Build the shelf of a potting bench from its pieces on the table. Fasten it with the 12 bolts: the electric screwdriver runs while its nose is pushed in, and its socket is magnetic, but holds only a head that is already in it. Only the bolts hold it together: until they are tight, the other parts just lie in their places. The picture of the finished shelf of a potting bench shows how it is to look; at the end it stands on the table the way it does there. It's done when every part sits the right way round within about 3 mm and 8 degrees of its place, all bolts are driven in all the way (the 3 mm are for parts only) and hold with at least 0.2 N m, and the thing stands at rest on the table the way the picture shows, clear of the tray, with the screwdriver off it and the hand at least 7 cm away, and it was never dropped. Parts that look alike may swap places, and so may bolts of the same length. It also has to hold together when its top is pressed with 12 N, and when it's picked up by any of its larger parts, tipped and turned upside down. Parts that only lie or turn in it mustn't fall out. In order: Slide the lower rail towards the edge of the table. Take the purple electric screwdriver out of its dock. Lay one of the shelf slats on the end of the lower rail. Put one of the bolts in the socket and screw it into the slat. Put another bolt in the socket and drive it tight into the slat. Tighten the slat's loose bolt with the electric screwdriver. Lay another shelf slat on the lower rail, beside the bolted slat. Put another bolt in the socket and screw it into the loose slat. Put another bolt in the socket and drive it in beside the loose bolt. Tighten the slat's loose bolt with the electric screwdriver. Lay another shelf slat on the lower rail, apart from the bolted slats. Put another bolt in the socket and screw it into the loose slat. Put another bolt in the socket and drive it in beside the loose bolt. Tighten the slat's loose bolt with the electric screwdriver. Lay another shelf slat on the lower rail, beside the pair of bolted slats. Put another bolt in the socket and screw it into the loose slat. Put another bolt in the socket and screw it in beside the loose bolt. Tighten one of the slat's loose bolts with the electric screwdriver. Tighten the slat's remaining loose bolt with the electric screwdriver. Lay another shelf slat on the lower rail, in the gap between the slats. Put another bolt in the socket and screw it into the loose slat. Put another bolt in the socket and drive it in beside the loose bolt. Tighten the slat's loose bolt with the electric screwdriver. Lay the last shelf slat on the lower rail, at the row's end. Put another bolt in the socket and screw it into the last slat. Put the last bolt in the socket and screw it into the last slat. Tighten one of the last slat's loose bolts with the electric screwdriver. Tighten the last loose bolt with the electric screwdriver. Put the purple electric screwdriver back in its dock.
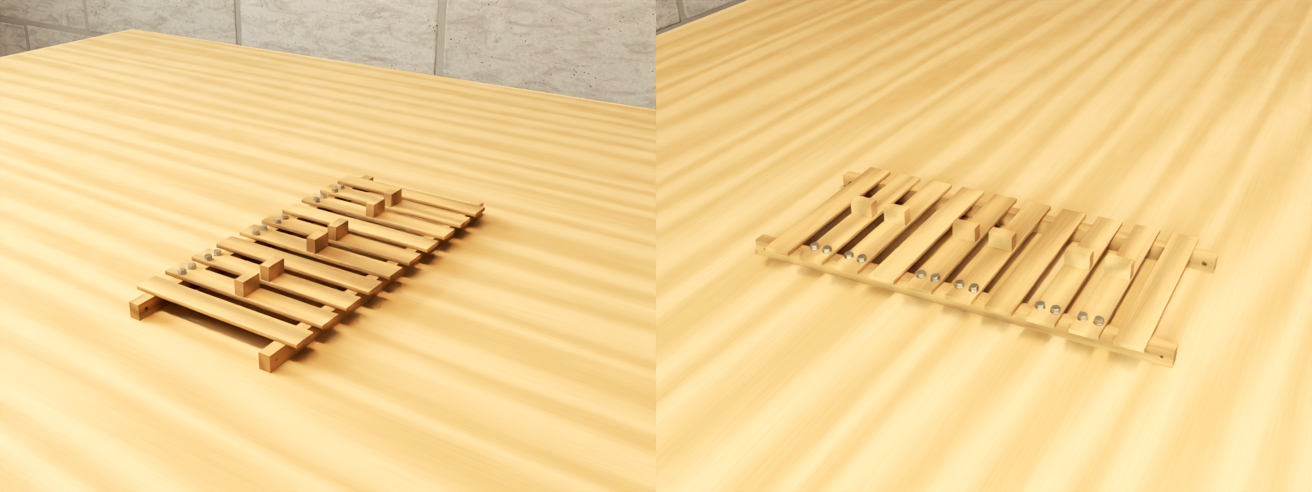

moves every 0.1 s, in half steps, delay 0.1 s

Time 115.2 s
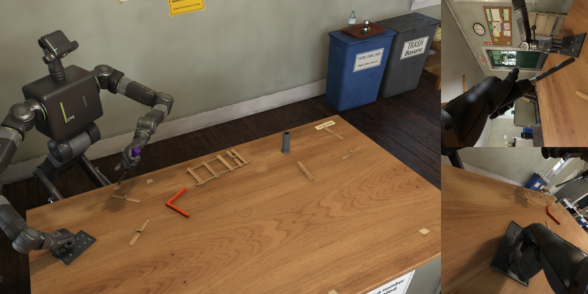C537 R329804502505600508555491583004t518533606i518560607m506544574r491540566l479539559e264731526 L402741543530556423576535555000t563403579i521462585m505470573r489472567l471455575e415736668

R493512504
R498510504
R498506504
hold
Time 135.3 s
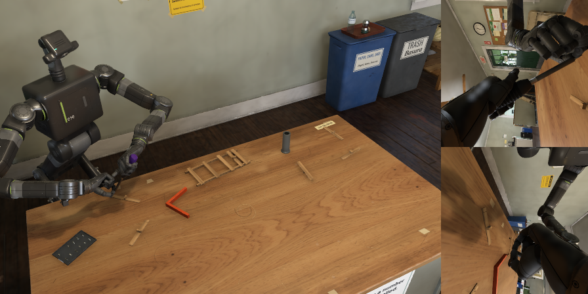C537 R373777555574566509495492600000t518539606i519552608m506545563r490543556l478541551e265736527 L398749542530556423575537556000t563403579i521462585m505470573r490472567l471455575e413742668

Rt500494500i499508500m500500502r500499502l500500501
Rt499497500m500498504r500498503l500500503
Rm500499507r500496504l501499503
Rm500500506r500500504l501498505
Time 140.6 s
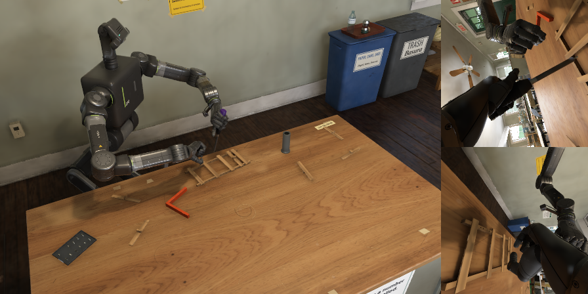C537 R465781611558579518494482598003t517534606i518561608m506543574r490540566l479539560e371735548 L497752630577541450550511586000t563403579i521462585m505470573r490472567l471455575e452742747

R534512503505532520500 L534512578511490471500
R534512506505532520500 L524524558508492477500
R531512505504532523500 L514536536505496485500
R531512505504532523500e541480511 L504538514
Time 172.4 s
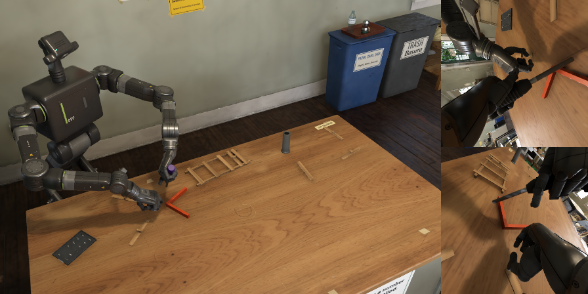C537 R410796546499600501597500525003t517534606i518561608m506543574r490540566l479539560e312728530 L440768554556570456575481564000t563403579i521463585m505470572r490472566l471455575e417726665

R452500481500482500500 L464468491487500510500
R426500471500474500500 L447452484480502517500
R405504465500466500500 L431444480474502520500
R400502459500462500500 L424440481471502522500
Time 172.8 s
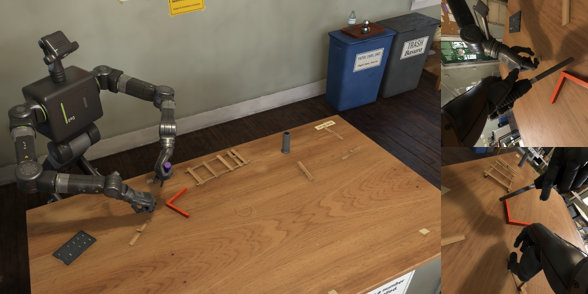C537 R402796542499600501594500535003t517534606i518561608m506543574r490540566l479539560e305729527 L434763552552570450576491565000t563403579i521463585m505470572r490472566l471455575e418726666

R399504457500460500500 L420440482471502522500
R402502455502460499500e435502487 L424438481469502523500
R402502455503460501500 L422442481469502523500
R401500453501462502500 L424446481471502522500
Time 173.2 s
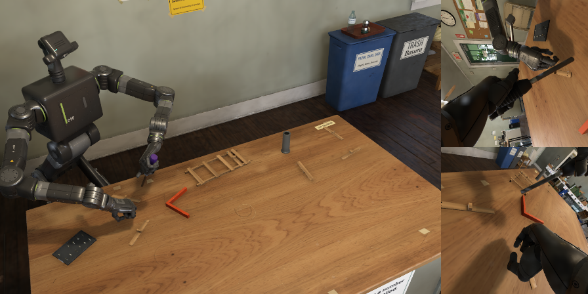C537 R382797533500600500581500558003t517534606i518561608m506543574r490540566l479539560e290730523 L419751547541565436576514563000t563403579i521463585m505470572r490472566l471455575e418729669

R398502453501460502500 L434454485476502519500
R398506453500460500500 L452462489482502513500
R398508453500460500500 L472474495488502507500
R396508452498462501500e462490499
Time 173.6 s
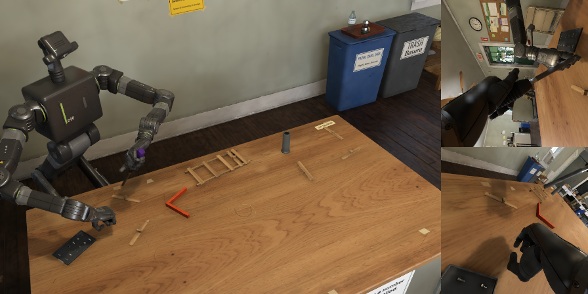C537 R363798523500600501563499578003t517534606i518561608m506543574r490540566l479539560e278730522 L406742543533558425574534559000t563403579i521463585m505470572r490472566l471455575e417733668

R396506452499462503500 L498494504
R397508454501462502500
R412508463501466502500 L499498503501500502500
R434502474500476500500
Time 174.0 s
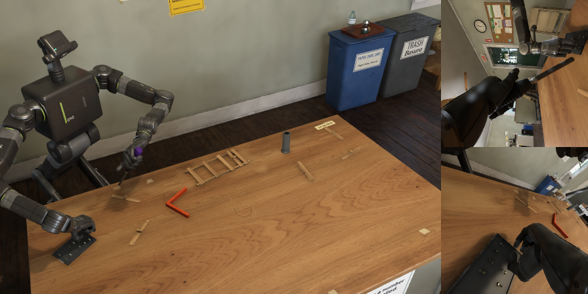C537 R343800514500600501540499591003t517534606i518561608m506543574r490540566l479539560e271728522 L404741542532556423574536557000t563403579i521463585m505470572r490472566l471455575e416733669

R461498485498484501500
R483498494
hold
hold
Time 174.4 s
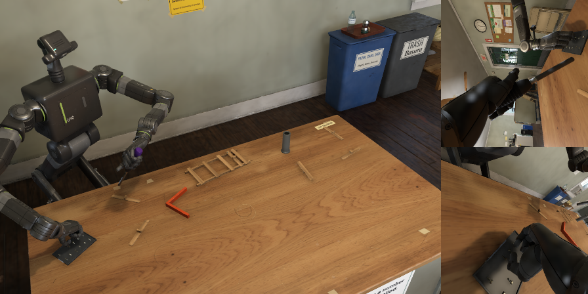C537 R333801509500600501529499596003t517534606i518561608m506543574r490540566l479539560e268728522 L404741542532556424573537557000t563403579i521463585m505470572r490472566l471455575e416733668

R499496503
hold
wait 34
R499498503
R495504499500498500500
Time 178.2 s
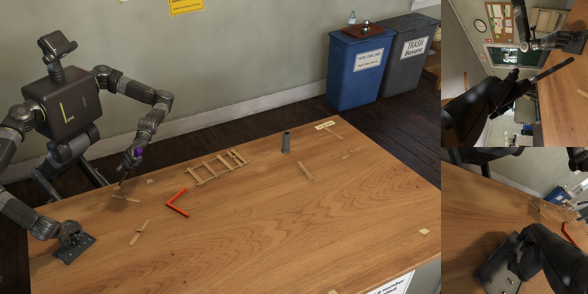C537 R333801509500600501529499596003t517534606i518561608m506543574r490540566l479539560e268728522 L404741542532556424573537557000t563403579i521463585m505470572r490472566l471455575e416733668

R490510494
R486516492500496500500
R486518492500496500500
R490516494
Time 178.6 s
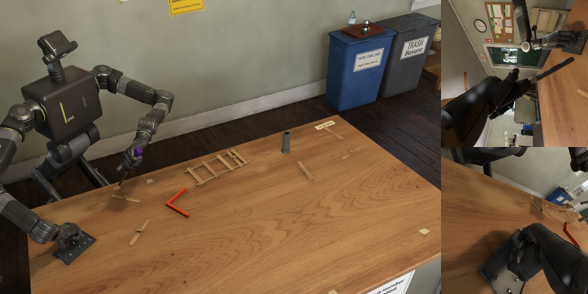C537 R331803508500600501527499596003t517534606i518561608m506543574r490540566l479539560e268729522 L404741542532556424573537557000t563403579i521463585m505470572r490472566l471455575e416733668

R494512497
R497510499
R498510501
R499506503
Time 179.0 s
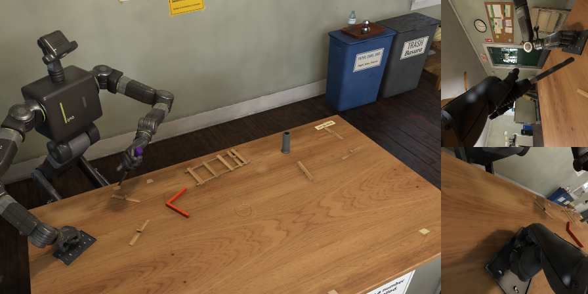C537 R330806507500600501526499596003t517534606i518560608m506543574r490540566l479539560e269730523 L404741542532556424573537557000t563403579i521463585m505470572r490472566l471455575e416733668

hold
hold
hold
hold
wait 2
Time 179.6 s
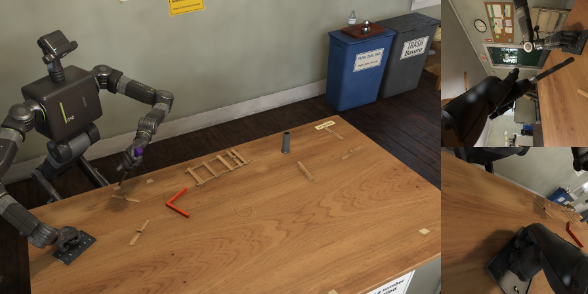C537 R330807507500600501526499596003t517534606i518560607m506543574r490540566l479539560e269731523 L404741542532556424573537557000t563403579i521463585m505470572r490472566l471455575e416733668

Ri499500501
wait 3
R499502503
R499500503t501501500i500498501
Rt500504500i500496501
hold
Ri501495500
Rt500502500i500495500
hold
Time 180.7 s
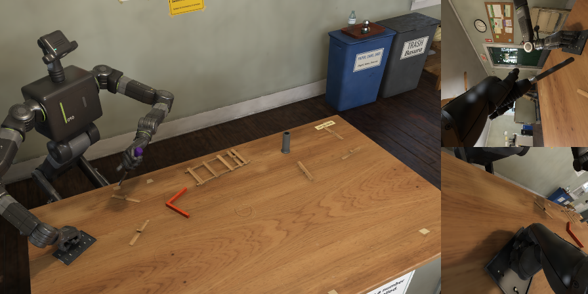C537 R331806507500600501526499596000t517538606i519555607m506543574r490540566l479539560e269731523 L404741542532556424573537557000t563403579i521463585m505470572r490472566l471455575e416733668

R498496501t500502500i500496500
R498500501t500503500
Rt500504500i500500501
Rt501504497i501496497m500500499r500500499l500500499
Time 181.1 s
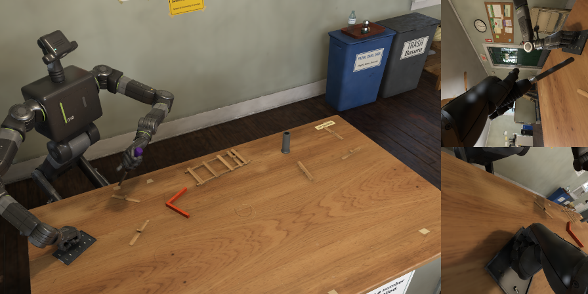C537 R330806507500600501526499596000t517539607i519552608m506543574r490540566l479539560e269731523 L404741542532556424573537557000t563403579i521463585m505470572r490472566l471455575e416733668

R501496502t501510493i502490493m500500497r500500497l501500498
R501488502t502515489i503485489l501500497
R501478502m500500497r500500497
R499470503t502515490i503484489m500500497r500500497l501500497
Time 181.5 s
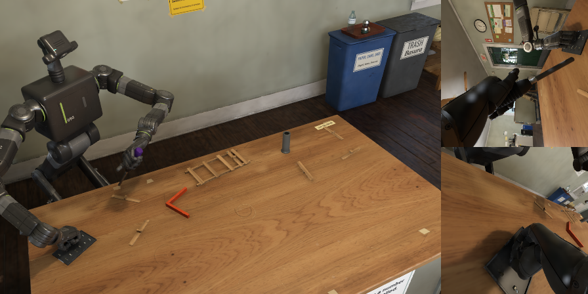C537 R331805507500600501526499596000t518540606i520552607m506543571r490540563l479539557e269730523 L404741542532556424573537557000t563403579i521463585m505470572r490472566l471455575e416733668

R499470505m500500497r500500497e493482495
R499474505m500500497r500500497l500500498
R499482503m500500497r500500497l500500498
Rm500500497l500500498
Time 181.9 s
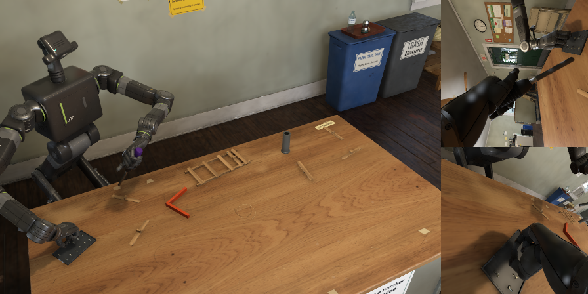C537 R331801507500600501526499596000t518540606i519552608m506543567r490540560l479539555e268727522 L404741542532556424573537557000t563403579i521463585m505470572r490472566l471455575e416734668

Rm500500497r500501498l500501498
R499498503
Rm500501498r499501498l500501499
Rr499501499l500501499
Rm500501499
Rm500501499r500501499l500501499
Rr500501499l500501499
hold
Rr500501499
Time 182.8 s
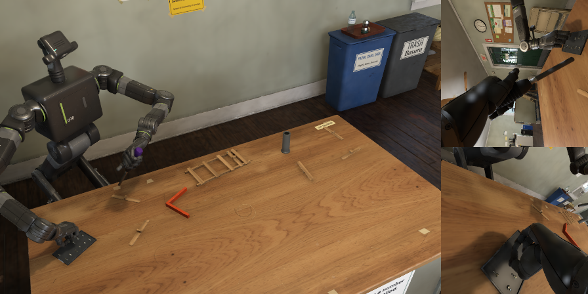C537 R330800507500600501526499596000t517540606i519552608m507545562r490542556l478541551e267727522 L404741542532556424573537557000t563403579i521463585m505470572r490472566l471455575e416734668

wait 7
R499488503
R503474505
R516464519499496491500
R529462538499494482500
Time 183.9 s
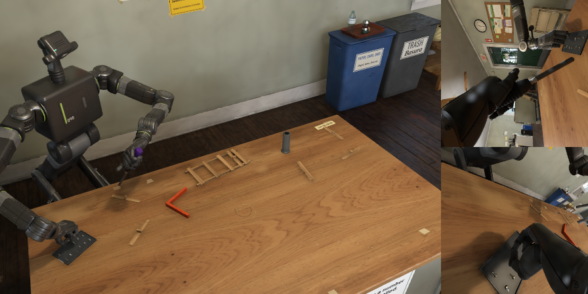C537 R331798508500600501526499597000t517540606i519552608m507545562r490543556l478542551e267727522 L404741542532556424573537557000t563403579i521463585m505470572r490472566l471455575e416734668

R542466557498492473500
R547468565500490468500
R554470568501488465500
R559470565499488463500
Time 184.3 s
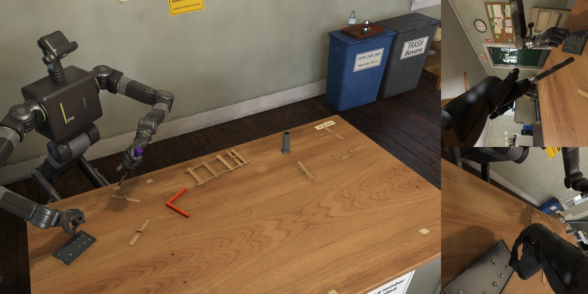C537 R340791518518598501519496598000t517540606i519552608m507545562r490543556l478542551e262725522 L404741542532556424573537557000t563403579i521463585m505470572r490472566l471455575e416734668

R559472565499488463500e496500500
R560470567499488463500
R559472570499490463500
R562474571499490463500t503515490
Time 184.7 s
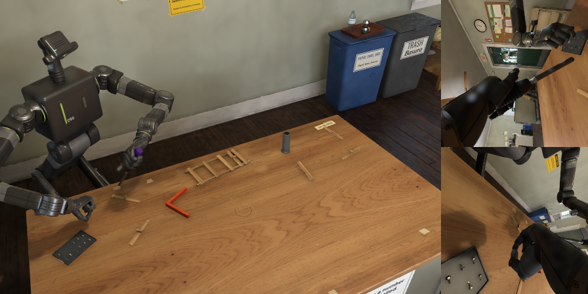C537 R353786531541591503510493599000t517540606i519552608m507545562r490543556l478542551e261726523 L404741542532556424573537557000t563403579i521463585m505470572r490472566l471455575e416734668

R559474570499488463500
R556474569499488463500
R555476567501488465500e517518502
R554478566502490467500
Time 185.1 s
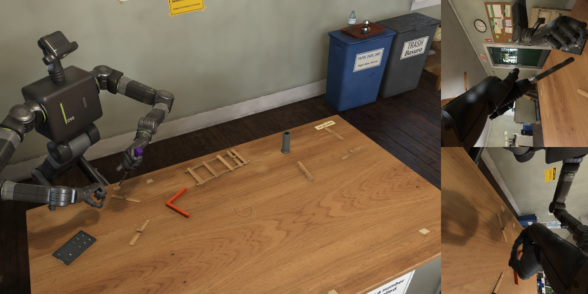C537 R365781544562578506501492600000t518540606i519552608m507545562r490543556l478542551e263729523 L404741542532556424573537557000t563403579i521463585m505470572r490472566l471455575e416734668

R546480555500492472500 L496502505
R532484539500494479500 L490512506
R518488522499496487500 L485520506
L482520506
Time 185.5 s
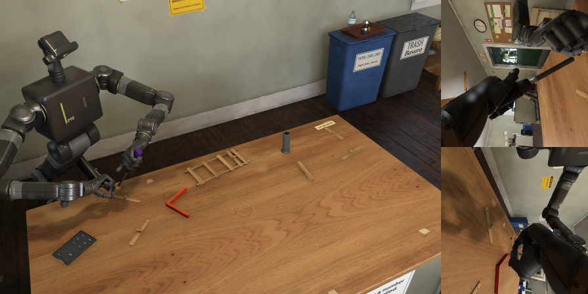C537 R374777554574567510494492599000t518540606i519552608m507545562r490543556l478542551e266733524 L403743543532556424573537557000t563403579i521463585m505470572r490472566l471455575e416734668

Rt502515491 L487514505
Ri504484488
R499498503
hold
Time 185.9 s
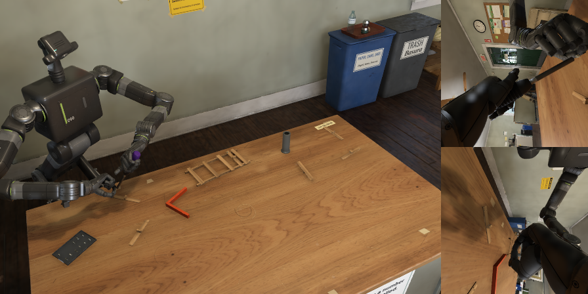C537 R374777554575566510493492599000t518540606i519552608m507545562r490543556l478542551e267733524 L401745543532556424573537557000t563403579i521463585m505470572r490472566l471455575e415737669

L500496504502500499500
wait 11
Ri504484487
hold
hold
hold
hold
L495500503
L491504501
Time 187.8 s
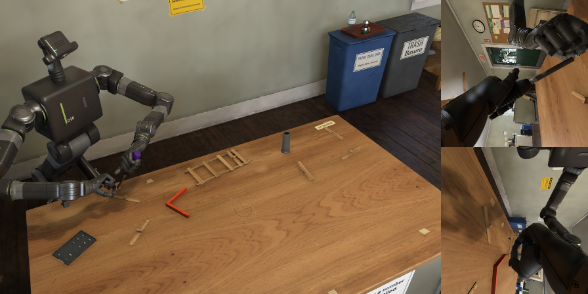C537 R374777554575566510493492599000t518540606i519552608m507545562r490543556l478542551e267733524 L401745543532556424574536557000t563403579i521463585m505470572r490472566l471455575e415737669

L487506498
L487506498
R499496503 L490506499
L494504501e499498498
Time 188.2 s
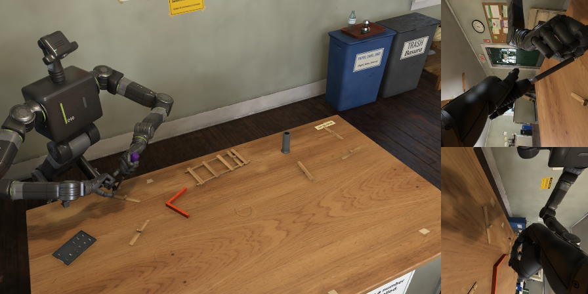C537 R374777554575566510493492599000t518540606i519552608m507545562r490543556l478542551e267733524 L399747542532556424574536557000t563403579i521463585m505470572r490472566l471455575e415738668

hold
hold
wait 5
L497498506
L498498508
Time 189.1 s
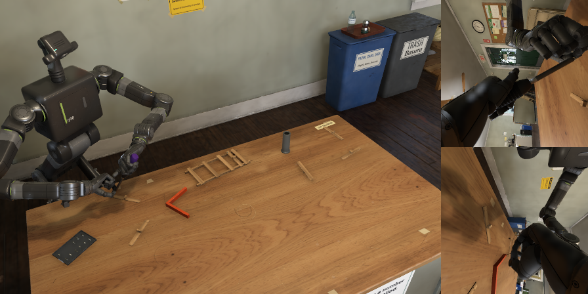C537 R374777554575566510493492599000t518540606i519552608m507545562r490543556l478542551e267733524 L399748542532556424574536557000t563403579i521463585m505470572r490472566l471455575e415738668

L497498506
L497496502
L496496498
L499498494
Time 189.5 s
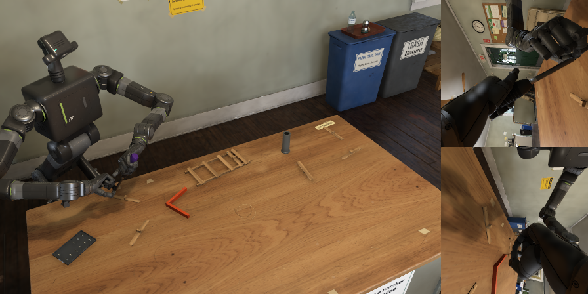C537 R374777554575566510493492599000t518540606i519552608m507545562r490543556l478542551e267733524 L399748542532557424574536557000t563403579i521463585m505470572r490472566l471455575e415738668

L501500495
L504500500
L503500505
L503498510
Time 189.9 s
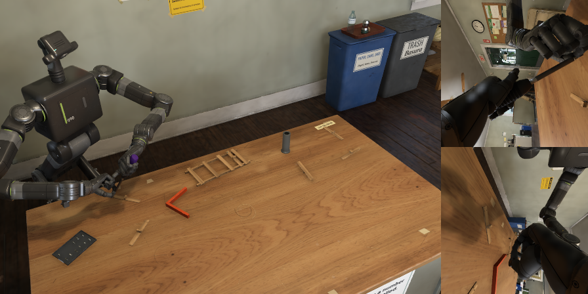C537 R374777554575566510493492599000t518540606i519552608m507545562r490543556l478542551e267733524 L399748541531557424574536557000t563403579i521463585m505470572r490472566l471455575e414738667

R499496503 L500498512
L499496510
hold
L495494503
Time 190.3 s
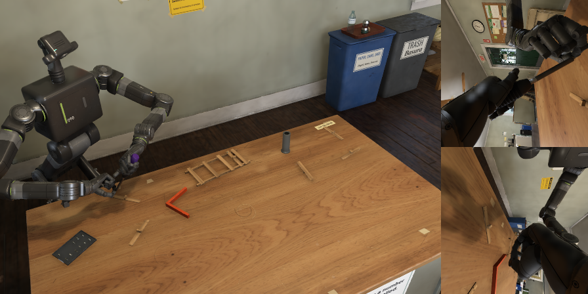C537 R374777554575566510493492599000t518540606i519552608m507545562r490543556l478542551e267733524 L399748542532557424574536557000t563403579i521463585m505470572r490472566l471455575e415738668

L494494501
L495494499
L499496498
L502498499
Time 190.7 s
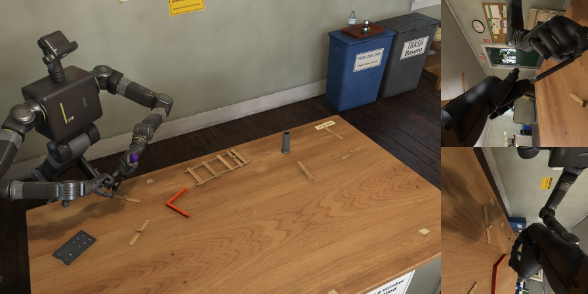C537 R374776554575566510493492599000t518540606i519552608m507545562r490543556l478542551e266733524 L399748542532556424574536557000t563403579i521463585m505470572r490472566l471455575e414738668

L504498502
L503498505
L504498507
Rt502514491 L501496506
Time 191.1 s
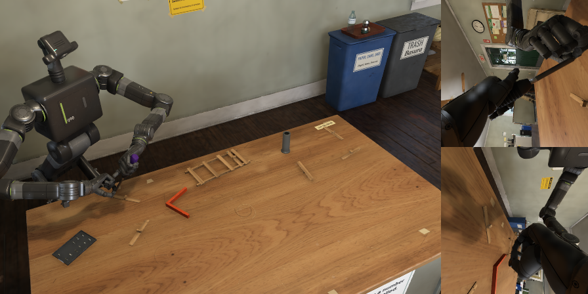C537 R374776554575566510493492599000t518540606i519552608m507545562r490543556l478542551e267733524 L399748542532557424574536557000t563403579i521463584m505470572r490472566l471455575e414738668

Ri504484486 L499496505
L496494505
hold
L497494502
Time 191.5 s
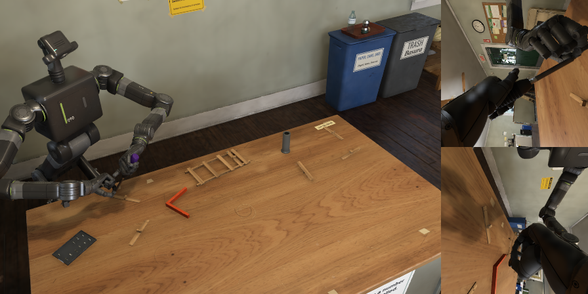C537 R374776554575566510493492599000t518540606i519552608m507545562r490543556l478542551e267733524 L399748542532557424574536557000t563403579i521463585m505470572r490472566l471455575e414738668

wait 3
Rt502514492
hold
L498496504
hold
hold
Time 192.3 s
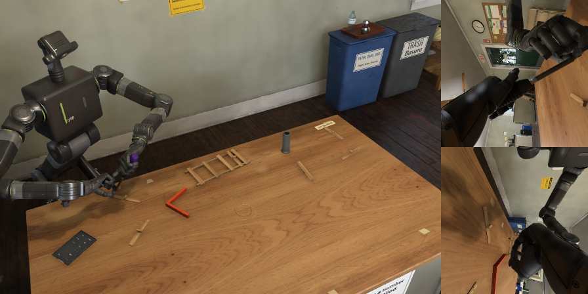C537 R374776554575566510493492599000t518540606i519552608m507545562r490543556l478542551e267733524 L399748542532556424574536557000t564403579i521463585m505470572r490472566l471455575e414738668

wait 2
L498498501
L497500499
R501498502503494501500 L497500499497506502500
R502496503507488500500 L497498499492512502500e507488500
R502496503511482498500 L497496499489518502500
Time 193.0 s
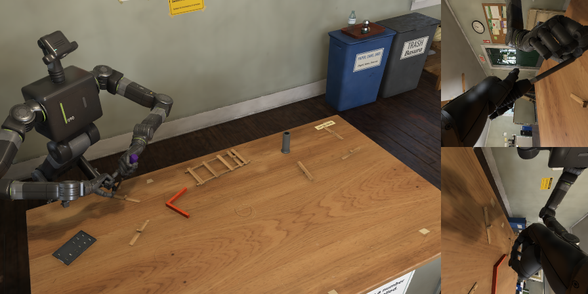C537 R374777554574566512492491599000t518540606i519552608m507545562r490543556l478542551e267733524 L398748541531556423575536556000t564403579i521463584m505470572r490472566l471455575e414738667

R503496505515476498500 L493494500488522503500
R502494503517474497500 L492492498483524503500
R502496503517472497500 L491494496481526504500
R502496503515474498500 L491492496483526503500
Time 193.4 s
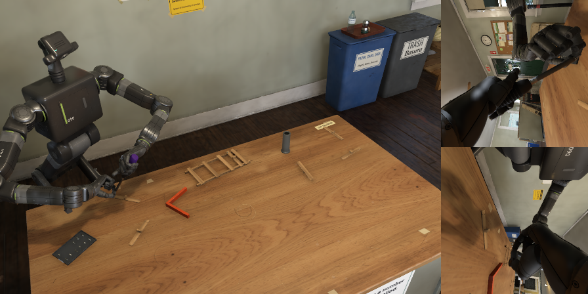C537 R374777555572563528478482596000t518540606i519552608m507545562r490543556l478542551e272737524 L397747540518550415581541542000t564403579i521463584m505470572r490472566l471455575e412743667

R502496503513476499500 L492490498485522502500
R502496503509486499500 L494492501488514500500
hold
R501498506500498500500
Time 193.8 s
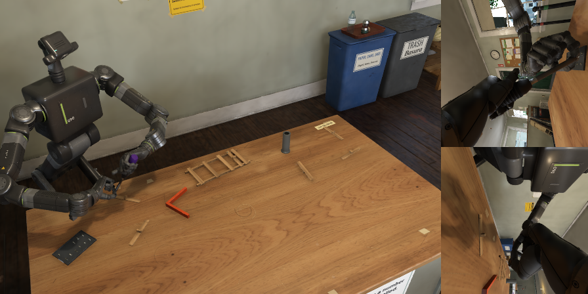C537 R375776555568559544464474590000t518540606i519552608m507545562r490543556l478542551e279740525 L395746539504541409586545525000t564403579i521463584m505470572r490472566l471455575e406750663

hold
R500498504
hold
R500496504502498499500 L498496501498500501500
R500496504504492500500 L498496504494506501500
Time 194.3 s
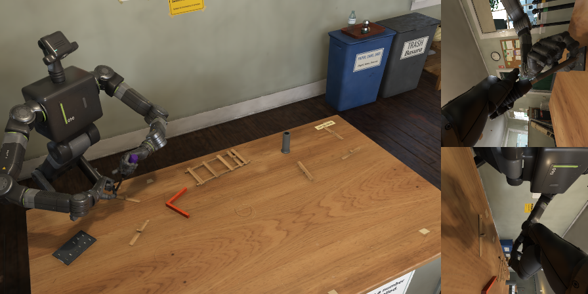C537 R375776556567559545463474589000t518540606i519552608m507545562r490543556l478542551e279741526 L395746540504541409586545524000t564403579i521463584m505470572r490472566l471455575e406751663

R502496503509486499500e532520511 L496494505489512502500
R503498501512480500500 L495494503486518504500
R503498501515474498500e555534523 L493492500483524503500
R501500502517472497500 L492492498483526503500
